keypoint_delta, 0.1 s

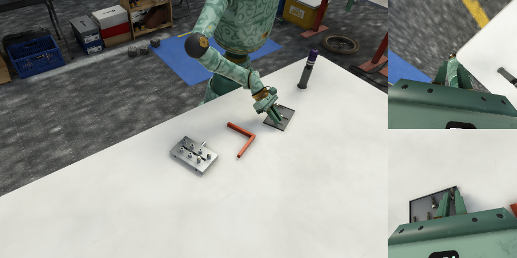R 363 875 853, 59 65 -48, -63 0 -78, 13. L 785 644 1425, 0 100 1, -41 1 -91, 24. Base. Camera 911, 0 74 67, 100 0 0

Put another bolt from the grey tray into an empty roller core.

R499496500492501489509501510 L500500500
